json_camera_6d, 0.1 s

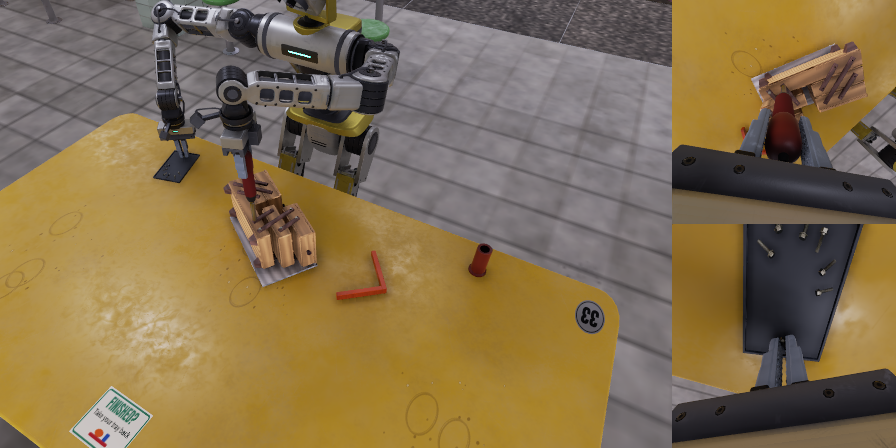R -523 -243 1585, 0 68 73, -99 8 -8, 7. L -210 -131 1067, -2 69 72, 14 -72 68, 34. Base. Camera 1008, 0 -68 -73
{"right": {"position": [-0.523, -0.243, 1.585], "rotation": [0.115, 0.724, -0.680, -0.993, 0.081, -0.082], "gripper": 0.007}, "left": {"position": [-0.210, -0.131, 1.067], "rotation": [-0.990, -0.114, 0.085, 0.141, -0.716, 0.684], "gripper": 0.034}, "base": [0.000, 0.000, 0.000]}

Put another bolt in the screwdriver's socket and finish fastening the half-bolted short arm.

{"right": {"position": [-0.525, -0.241, 1.582], "rotation": [0.115, 0.725, -0.679, -0.993, 0.082, -0.081], "gripper": 0.007}, "left": {"position": [-0.211, -0.132, 1.066], "rotation": [-0.990, -0.113, 0.086, 0.142, -0.721, 0.678], "gripper": 0.000}, "base": [0.000, 0.000, 0.000]}
